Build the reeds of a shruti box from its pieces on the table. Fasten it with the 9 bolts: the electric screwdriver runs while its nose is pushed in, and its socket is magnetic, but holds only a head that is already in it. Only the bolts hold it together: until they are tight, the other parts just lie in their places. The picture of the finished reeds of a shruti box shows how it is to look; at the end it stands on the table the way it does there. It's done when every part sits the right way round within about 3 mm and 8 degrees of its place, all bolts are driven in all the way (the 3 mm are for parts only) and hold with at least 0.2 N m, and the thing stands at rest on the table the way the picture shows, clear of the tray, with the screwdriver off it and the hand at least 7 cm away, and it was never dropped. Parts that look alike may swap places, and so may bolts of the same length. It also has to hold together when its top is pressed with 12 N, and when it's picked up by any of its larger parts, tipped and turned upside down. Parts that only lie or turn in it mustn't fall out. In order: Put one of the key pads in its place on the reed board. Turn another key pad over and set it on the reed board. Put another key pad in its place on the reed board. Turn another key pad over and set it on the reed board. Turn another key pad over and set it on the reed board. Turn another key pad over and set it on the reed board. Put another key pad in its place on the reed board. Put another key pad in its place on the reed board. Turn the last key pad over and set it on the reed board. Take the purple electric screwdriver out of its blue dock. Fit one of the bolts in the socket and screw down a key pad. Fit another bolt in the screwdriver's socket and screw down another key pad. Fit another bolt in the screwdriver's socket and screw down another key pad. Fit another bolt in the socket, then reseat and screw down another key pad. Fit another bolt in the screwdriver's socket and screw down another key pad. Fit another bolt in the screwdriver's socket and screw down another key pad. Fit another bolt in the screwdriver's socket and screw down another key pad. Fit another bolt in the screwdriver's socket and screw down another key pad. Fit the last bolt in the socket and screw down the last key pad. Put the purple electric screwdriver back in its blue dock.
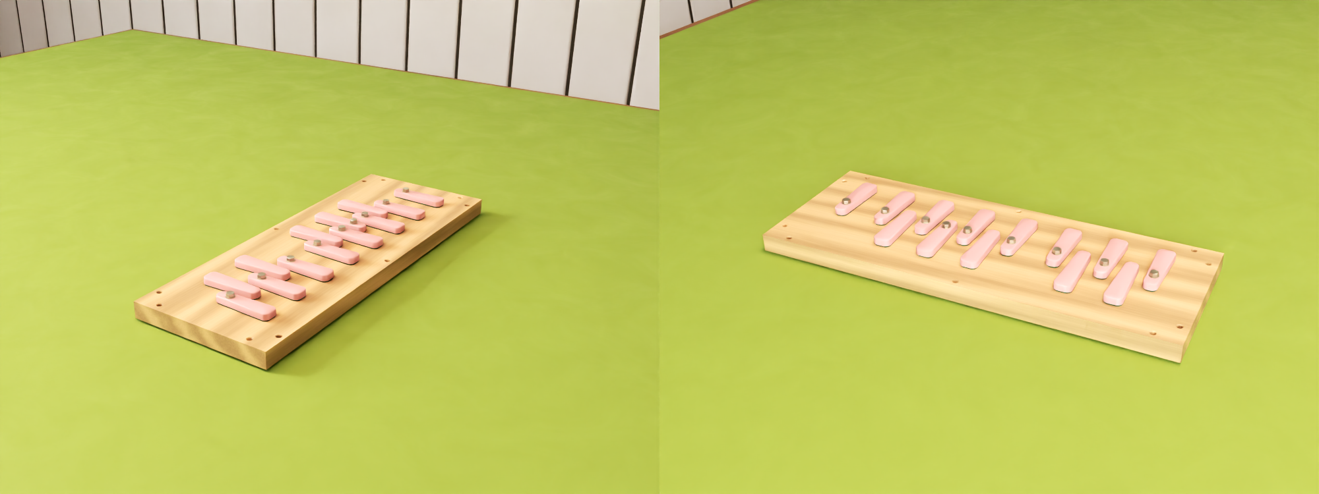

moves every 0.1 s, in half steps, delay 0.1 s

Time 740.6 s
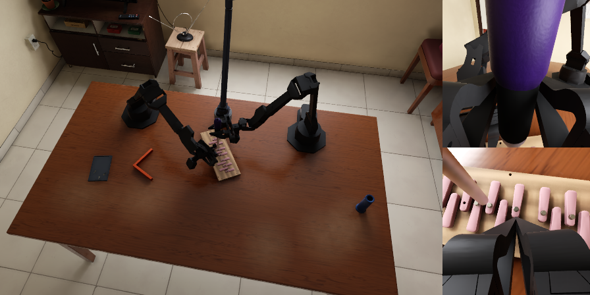C557 R497842463551582526553495415000 L487795472402496480479505598029

L501412496
L502424494
L502432494
hold
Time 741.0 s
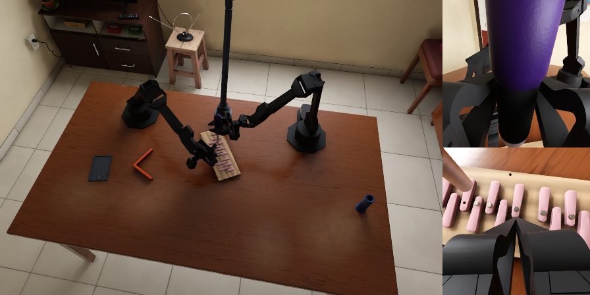C557 R497842463551582526553495415000 L487790472402496481481505598029

hold
hold
hold
hold
hold
hold
hold
hold
hold
L501442496
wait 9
